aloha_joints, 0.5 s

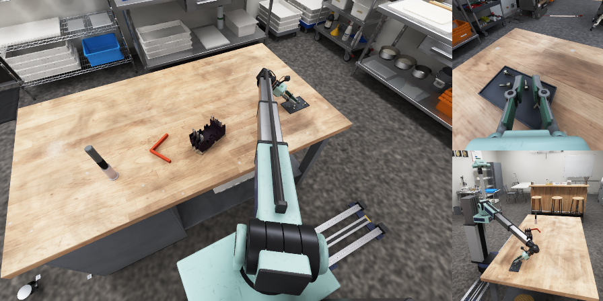R joints 33 75 281 282 -59 -105 -65, 703 -642 46, -77 -49 -40, -53 85 0, 17. Torso joints 680. Base. Camera 20 138 899, 52 -25 -82, -44 -90 0
[0.570, 1.301, 0.281, 0.282, -1.029, -1.840, -1.129, 0.17, 0.680, 0.000, 0.000, 0.000]

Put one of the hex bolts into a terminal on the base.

[0.566, 1.280, 0.277, 0.278, -1.054, -1.766, -1.149, 0.17, 0.680, 0.000, 0.000, 0.000]
